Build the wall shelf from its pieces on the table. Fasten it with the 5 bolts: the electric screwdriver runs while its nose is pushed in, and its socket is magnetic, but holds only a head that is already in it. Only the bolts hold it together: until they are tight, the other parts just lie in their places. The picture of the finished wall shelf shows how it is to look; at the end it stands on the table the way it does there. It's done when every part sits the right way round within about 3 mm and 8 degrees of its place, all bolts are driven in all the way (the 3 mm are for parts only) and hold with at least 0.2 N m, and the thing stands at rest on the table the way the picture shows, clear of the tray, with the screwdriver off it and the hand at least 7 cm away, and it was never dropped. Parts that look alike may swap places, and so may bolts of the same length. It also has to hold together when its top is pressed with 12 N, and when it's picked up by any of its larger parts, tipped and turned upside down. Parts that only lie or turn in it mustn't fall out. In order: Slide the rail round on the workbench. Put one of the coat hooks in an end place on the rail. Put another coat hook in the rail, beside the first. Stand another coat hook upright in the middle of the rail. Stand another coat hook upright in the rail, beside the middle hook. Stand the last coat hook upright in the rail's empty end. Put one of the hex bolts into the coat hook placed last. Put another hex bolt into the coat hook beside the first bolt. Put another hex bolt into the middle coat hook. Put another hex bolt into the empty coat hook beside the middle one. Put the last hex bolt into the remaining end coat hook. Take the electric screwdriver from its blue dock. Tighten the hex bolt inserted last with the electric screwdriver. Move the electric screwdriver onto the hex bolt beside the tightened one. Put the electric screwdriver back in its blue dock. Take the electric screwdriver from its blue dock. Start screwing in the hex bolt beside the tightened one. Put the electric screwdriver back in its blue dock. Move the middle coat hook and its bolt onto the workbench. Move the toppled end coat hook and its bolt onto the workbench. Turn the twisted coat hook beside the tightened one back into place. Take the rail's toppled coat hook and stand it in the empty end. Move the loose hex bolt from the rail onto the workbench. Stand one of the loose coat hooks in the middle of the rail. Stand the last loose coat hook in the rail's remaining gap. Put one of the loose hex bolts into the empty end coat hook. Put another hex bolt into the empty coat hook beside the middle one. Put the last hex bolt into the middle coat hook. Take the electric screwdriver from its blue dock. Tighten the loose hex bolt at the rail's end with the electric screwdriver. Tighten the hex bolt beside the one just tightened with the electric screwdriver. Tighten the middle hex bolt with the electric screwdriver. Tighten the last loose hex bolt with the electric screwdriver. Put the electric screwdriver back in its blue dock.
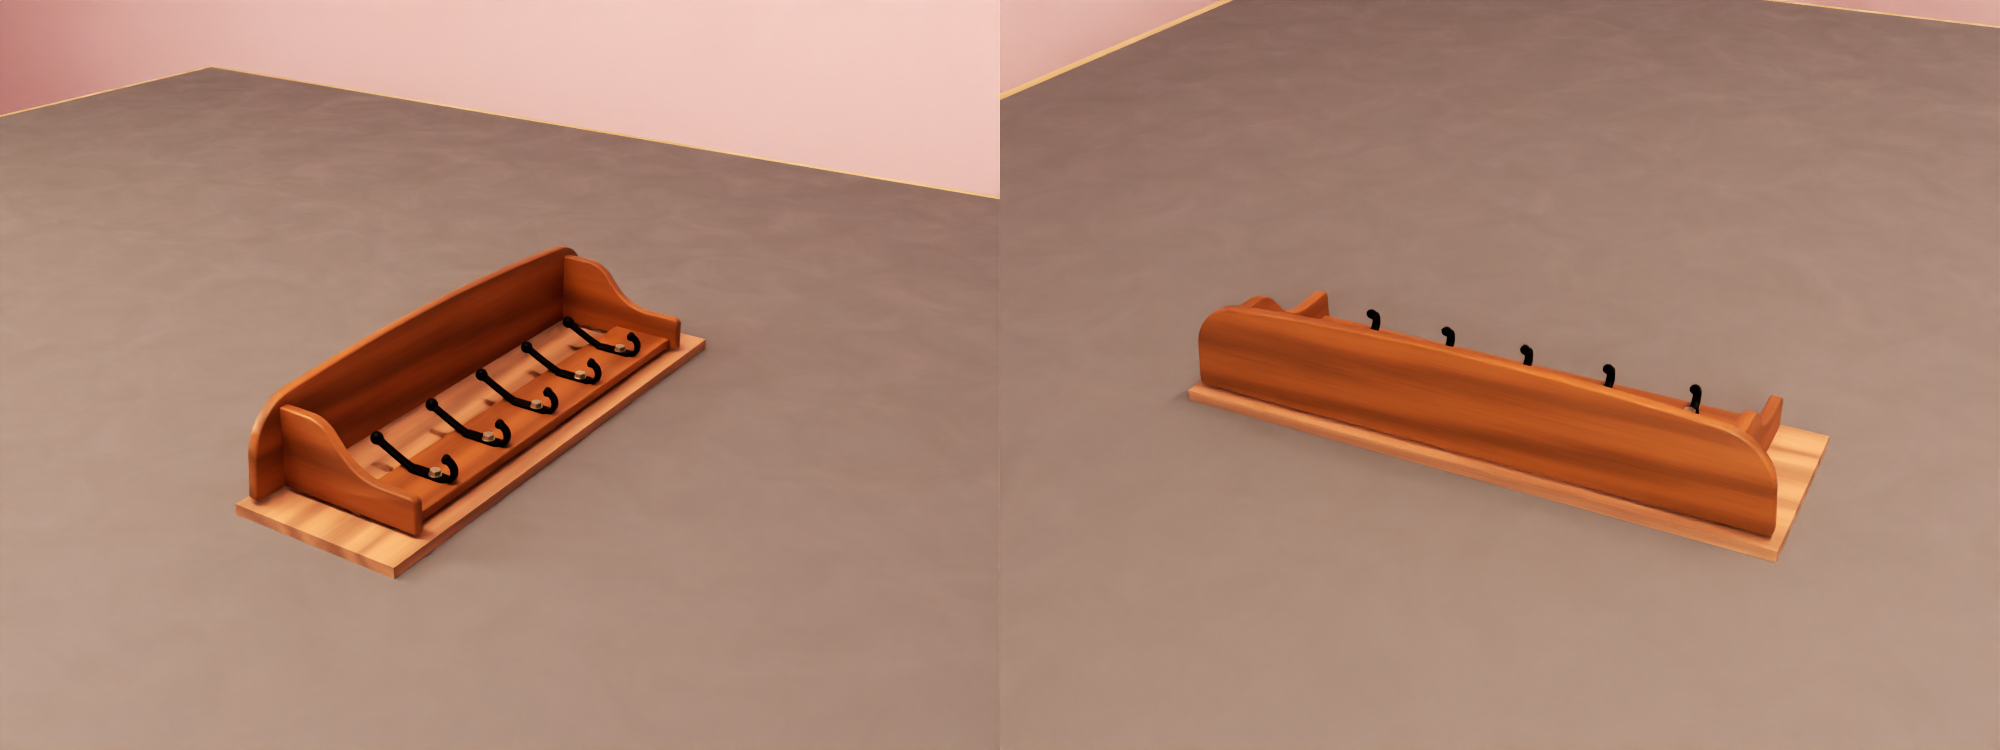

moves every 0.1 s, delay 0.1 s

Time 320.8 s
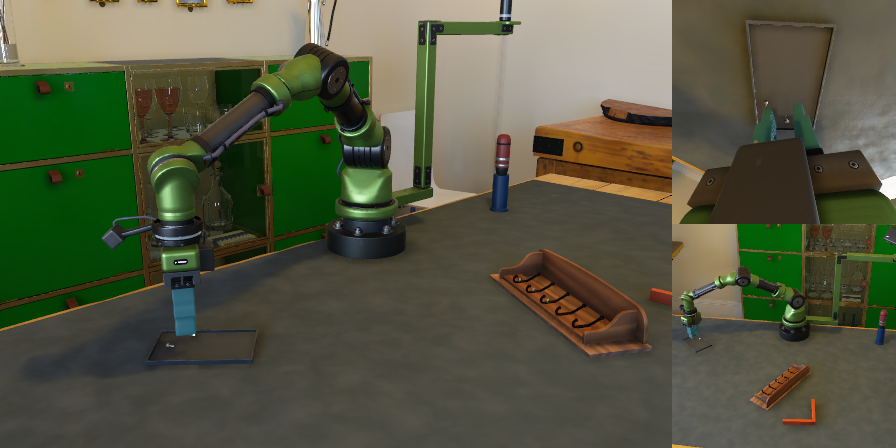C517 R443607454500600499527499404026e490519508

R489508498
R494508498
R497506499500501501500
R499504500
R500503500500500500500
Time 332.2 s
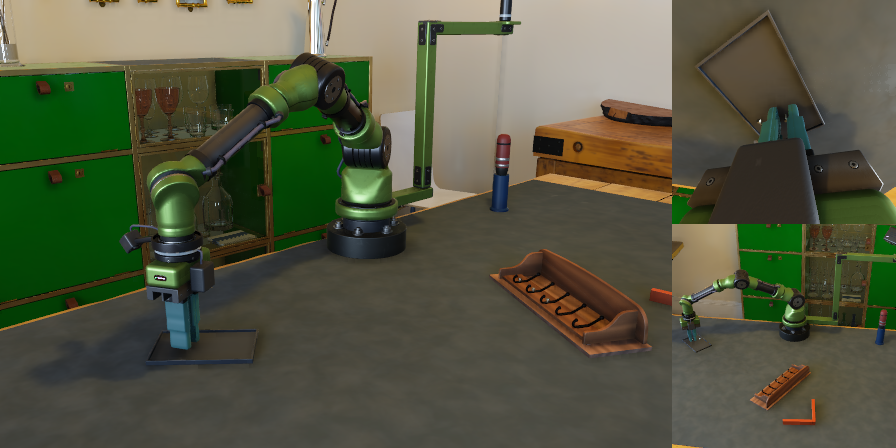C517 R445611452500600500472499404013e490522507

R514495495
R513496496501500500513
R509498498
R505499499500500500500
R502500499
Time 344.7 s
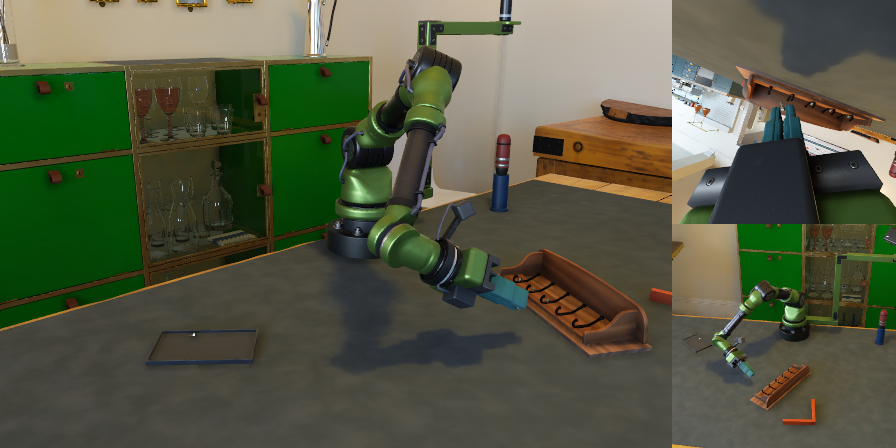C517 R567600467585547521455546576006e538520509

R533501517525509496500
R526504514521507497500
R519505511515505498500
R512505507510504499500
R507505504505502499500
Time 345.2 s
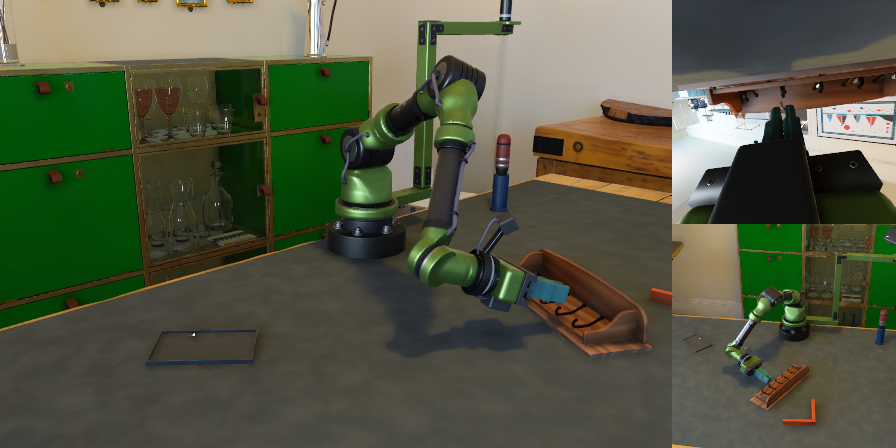C517 R587601477592530524474504596006e547524512

R503504501
R500502499500500500500
hold
hold
hold
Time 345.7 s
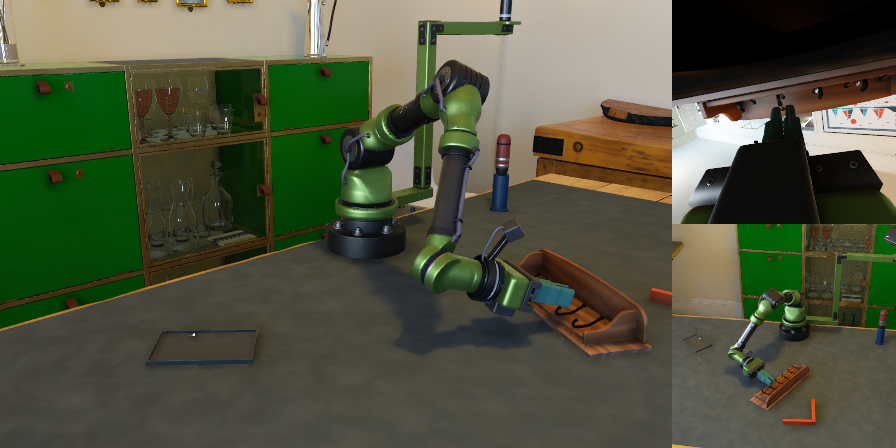C517 R588603478593528523476500597006e548526511

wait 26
R501500500
R501501500
R501503500
R500504500
R500504500
R500503500
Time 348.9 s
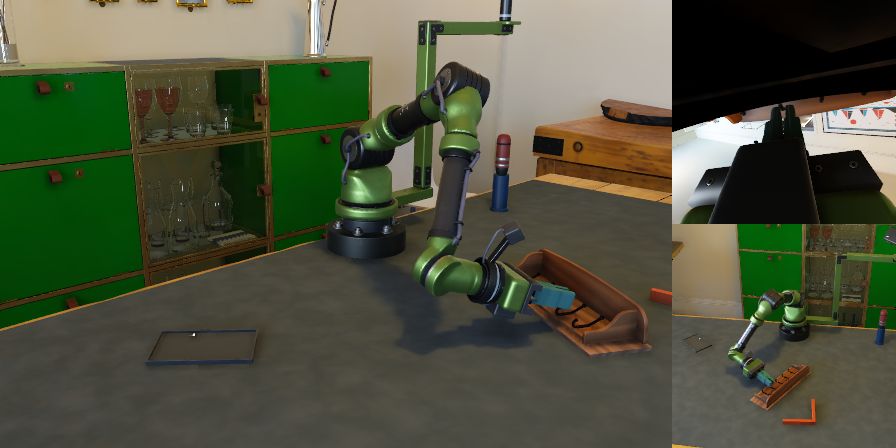C517 R589604478593528523476500597006e548526511

hold
hold
hold
hold
Re489496496
hold
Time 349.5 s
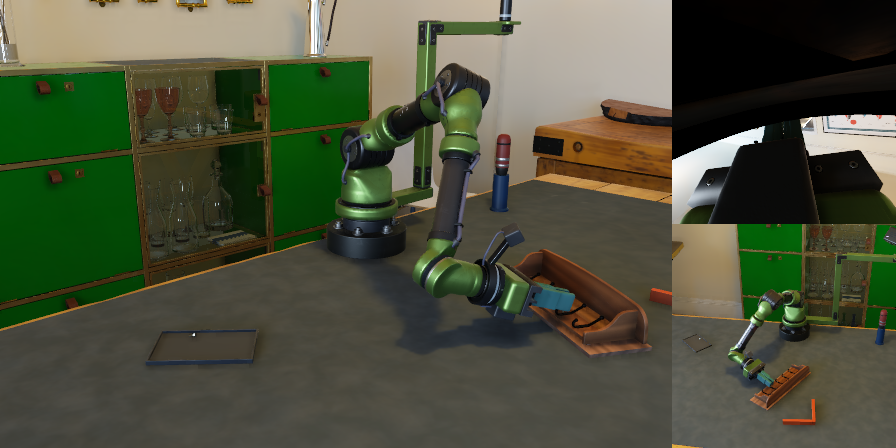C517 R589605478593528523476500597006e548527511

hold
hold
R500500500
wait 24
R500500500499500500500
R500501500
R500503500
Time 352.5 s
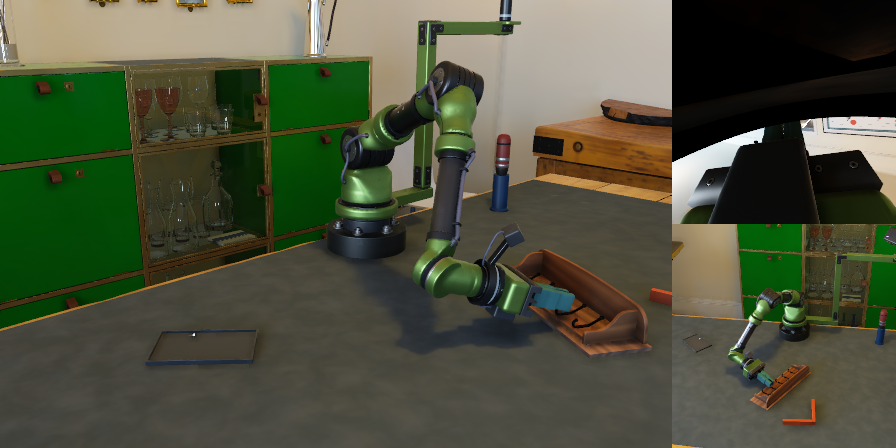C517 R589605478593528523476500597006e545526510

R500503500
R500502500
hold
hold
hold
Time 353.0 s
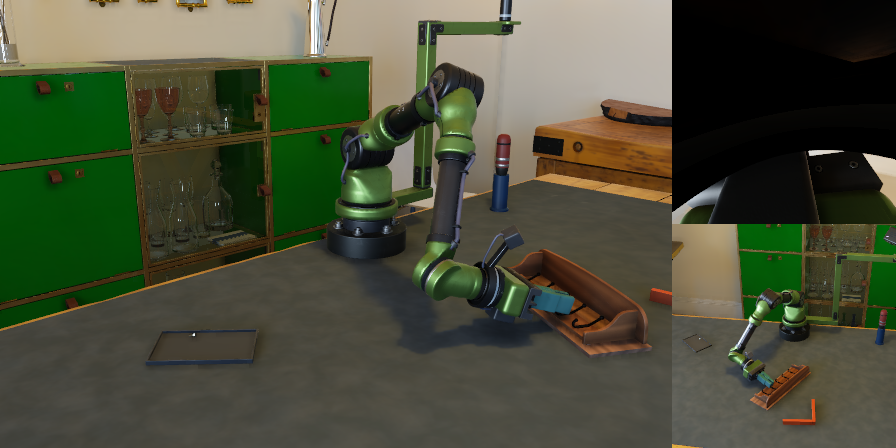C517 R589606478593528523476501597006e545526509

hold
Re490496497
hold
hold
hold
R500500500500500501500
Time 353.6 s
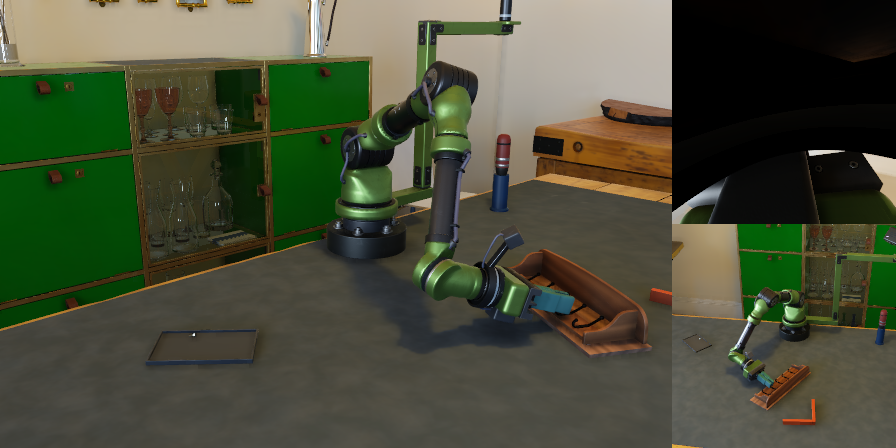C517 R589606478593528523476501597006e543525509

R500500500498500502500
R500501500497500502500
hold
R500501500
R500502500
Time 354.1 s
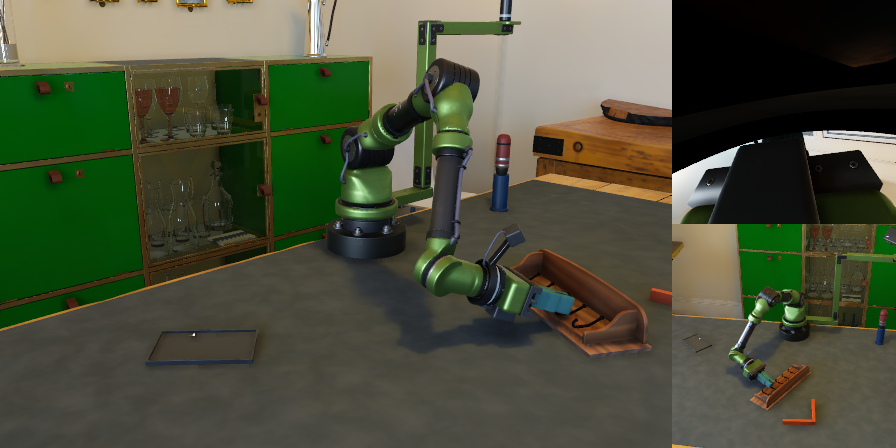C517 R589606478592531522476503597006e544525510

hold
hold
hold
R500501500500500501500
hold
hold
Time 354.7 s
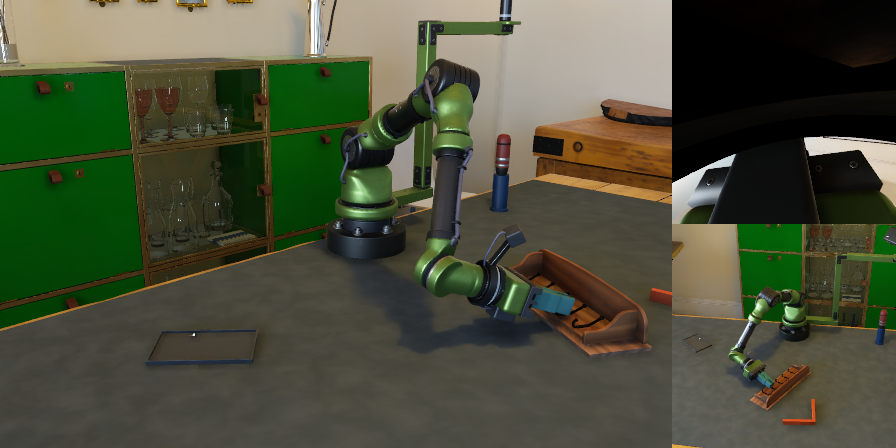C517 R589606478592531522476503597006e544525509

Re490497497
hold
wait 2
R500500500
R500499500
R500498500
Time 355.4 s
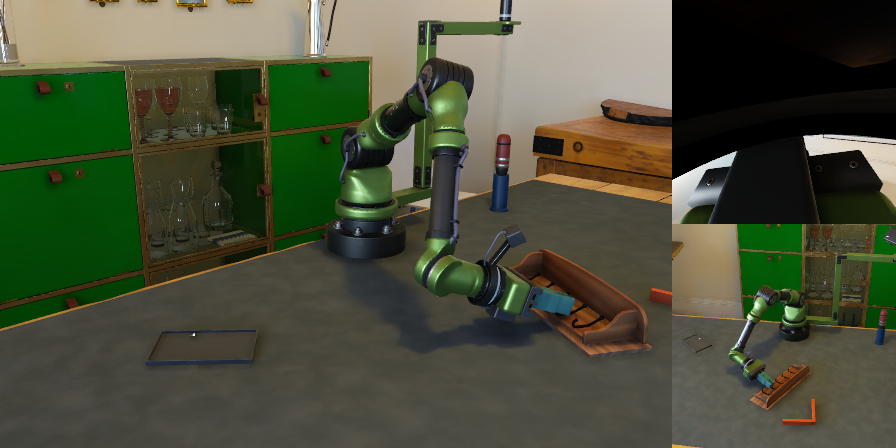C517 R589606478592532522476503597006e541524509

hold
hold
hold
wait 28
R500501500499500500500
R500501500498500499500
